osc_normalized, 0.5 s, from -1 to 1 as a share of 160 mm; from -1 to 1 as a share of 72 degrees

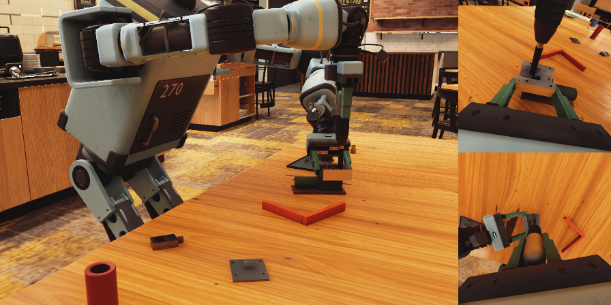R 566 13 203, 0 -1 -100, 54 -84 1, 32. L 542 42 49, 40 -79 -47, -89 -46 1, 70. Base. Camera 841 -1071 369, -46 85 -24, 88 48 -1

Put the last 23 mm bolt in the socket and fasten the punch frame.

[-0.005, 0.005, 0.167, 0.000, 0.000, 0.000, 1.00, -0.002, -0.001, 0.006, 0.000, 0.000, 0.000, -0.63, 0.000, 0.000, 0.000]
